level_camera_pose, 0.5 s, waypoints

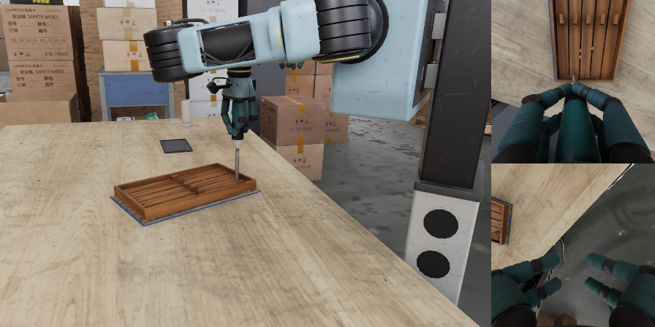R 144 133 1295, 0 100 0, 50 0 87, 30, tips 19 -23 109, 19 23 109, -19 23 109, -19 -23 109. L -13 252 1012, 1 100 0, -62 0 78, 0, tips 21 5 128, 19 -8 130, -19 -2 128, -19 9 131. Base. Camera 411, 1 32 95, 100 -2 0
R536533574500600500550500587030t500500500i500500500m500500500r500500500 L497563503501600500438500578000t500500500i500500500m500500500r500500500 B500500500

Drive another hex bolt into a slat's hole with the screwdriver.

L497564503501600500438501578000t497494497i500516492m500509495r500483492
